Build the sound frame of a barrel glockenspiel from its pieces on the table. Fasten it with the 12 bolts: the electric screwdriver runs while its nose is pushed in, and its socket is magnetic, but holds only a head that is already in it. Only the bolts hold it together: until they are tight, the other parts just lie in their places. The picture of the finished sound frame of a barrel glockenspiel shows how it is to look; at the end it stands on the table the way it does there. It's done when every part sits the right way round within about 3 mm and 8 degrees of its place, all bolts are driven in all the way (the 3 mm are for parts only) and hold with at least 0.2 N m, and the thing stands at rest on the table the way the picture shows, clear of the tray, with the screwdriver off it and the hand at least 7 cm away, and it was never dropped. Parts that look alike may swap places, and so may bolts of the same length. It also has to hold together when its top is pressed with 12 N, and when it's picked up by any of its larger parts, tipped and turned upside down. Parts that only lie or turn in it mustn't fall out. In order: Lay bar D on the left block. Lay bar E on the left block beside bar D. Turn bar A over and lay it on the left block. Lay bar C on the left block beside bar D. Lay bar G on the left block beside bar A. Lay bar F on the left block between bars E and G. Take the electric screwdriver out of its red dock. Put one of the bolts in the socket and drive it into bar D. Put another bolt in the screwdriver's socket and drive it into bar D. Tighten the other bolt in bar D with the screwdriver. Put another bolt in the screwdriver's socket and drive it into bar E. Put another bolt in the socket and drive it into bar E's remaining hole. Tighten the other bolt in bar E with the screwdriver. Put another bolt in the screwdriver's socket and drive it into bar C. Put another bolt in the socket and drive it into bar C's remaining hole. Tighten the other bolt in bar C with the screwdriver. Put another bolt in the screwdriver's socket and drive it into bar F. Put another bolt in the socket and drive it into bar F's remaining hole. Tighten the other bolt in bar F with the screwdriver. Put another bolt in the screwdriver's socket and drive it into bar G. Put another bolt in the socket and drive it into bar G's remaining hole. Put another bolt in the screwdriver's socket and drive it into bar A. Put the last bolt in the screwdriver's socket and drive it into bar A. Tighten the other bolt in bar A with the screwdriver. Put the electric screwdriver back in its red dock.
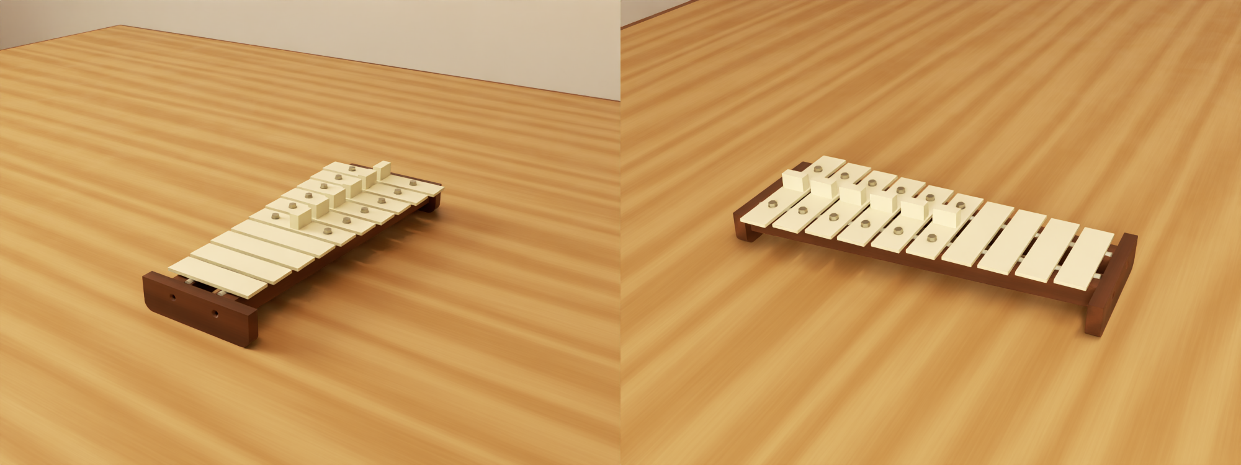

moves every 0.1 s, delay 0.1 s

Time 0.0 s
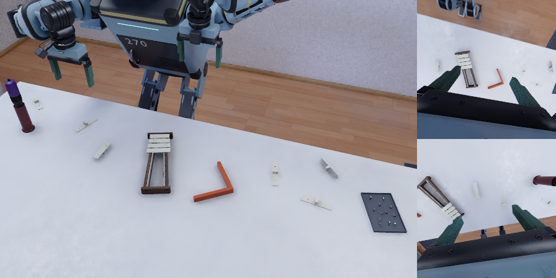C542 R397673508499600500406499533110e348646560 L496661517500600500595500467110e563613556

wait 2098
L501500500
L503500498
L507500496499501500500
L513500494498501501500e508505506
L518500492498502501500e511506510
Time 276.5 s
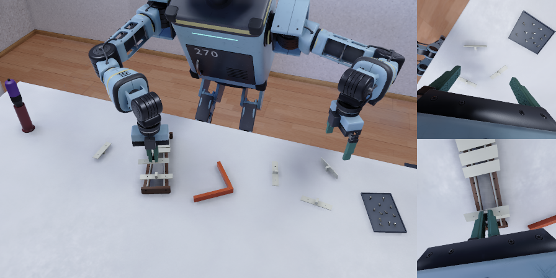C542 R460726471500600501600500505007e418671535 L600700463500600500519500402110e646666522

R502518497
R500513499
R500508500
hold
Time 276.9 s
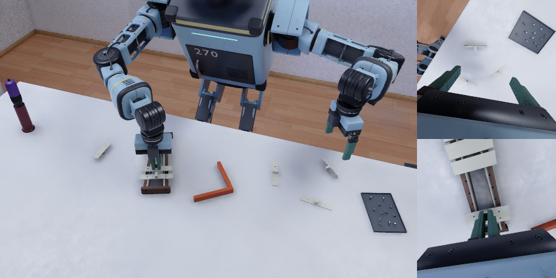C542 R460732470500600501600500504007e420674535 L600700463500600500519500402110e646666522

hold
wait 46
R500501500
R500503500
R500505500
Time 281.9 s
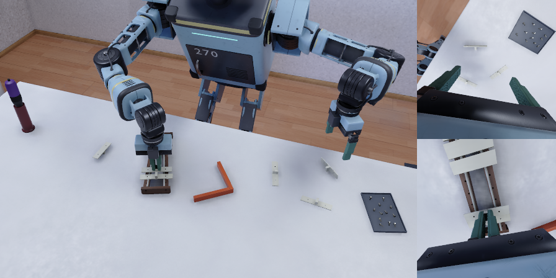C542 R460733470500600501600500504007e420674535 L600700463500600500519500402110e646666522

R500504500
R500502500
hold
hold
hold
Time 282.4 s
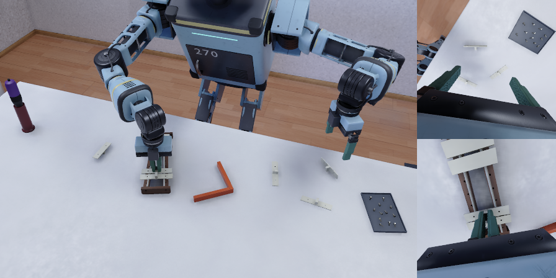C542 R460734470500600501600500504007e420675535 L600700463500600500519500402110e646666522

hold
hold
hold
hold
hold
hold
hold
hold
hold
hold
hold
hold
hold
hold
hold
hold
hold
hold
hold
hold
hold
hold
hold
hold
hold
hold
hold
hold
R500500500500500500515
R500500500500500500513
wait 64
R500498500
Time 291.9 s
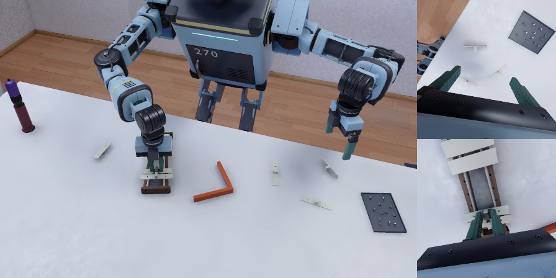C542 R460734470500600501600500504020e420675535 L600700463500600500519500402110e646666522

R500493500
R499485501
R498479503500501500516
R493479509500504500500
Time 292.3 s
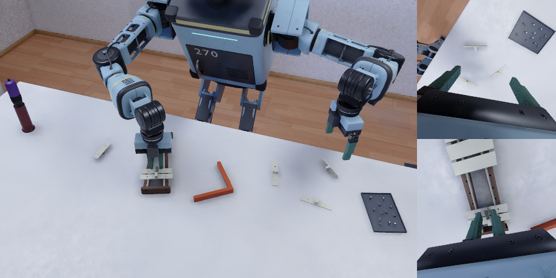C542 R460728471500600501600500503026e419672535 L600700463500600500519501402110e646666522

R485483519500509500500e476490512
R478488528500513500500
R475494534500515500500
R474497534500516500500
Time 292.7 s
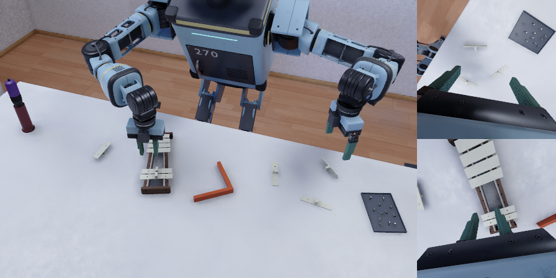C542 R451723482499600500599501485036e405670543 L600700463500600500519501402110e646667522

R476499531501515500500
R480500527501513500500
R483499523500510500500
R487499517500507500500
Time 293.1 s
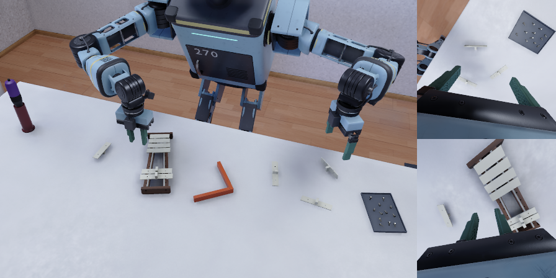C542 R442722494499600500594500466036e394670554 L600700463500600500519501402110e646667522

R492500511501505500500
R496500505
R498500502500501500500
hold
